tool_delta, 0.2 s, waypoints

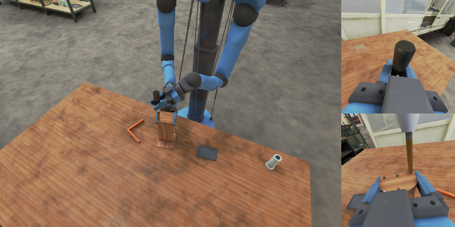R -36 771 598, -16 30 -94, -99 1 17, 86. L -83 622 590, -85 40 -35, -38 -1 92, 35. Base. Camera 1724, -1 76 65, 100 1 0

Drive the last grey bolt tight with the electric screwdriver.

R500500500500500501490 L496500503500499500465
